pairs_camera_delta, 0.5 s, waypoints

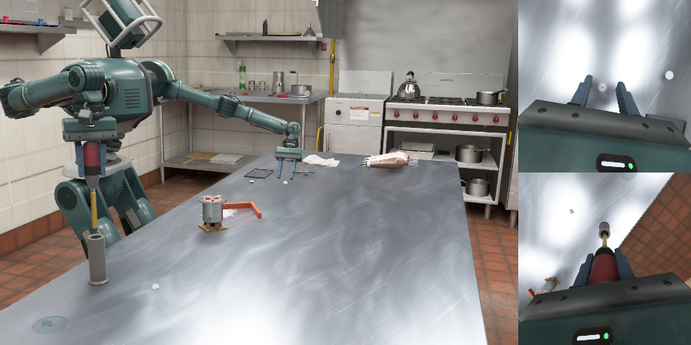R -381 -4 1173, -2 98 22, -90 8 -43, 35. L 110 15 2152, -17 95 -27, -95 -8 30, 44. Base. Camera 553, 1 -97 -24

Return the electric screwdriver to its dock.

R: position x=+0 y=+69 z=+18 grip=-35 | L: position x=+0 y=+0 z=+0
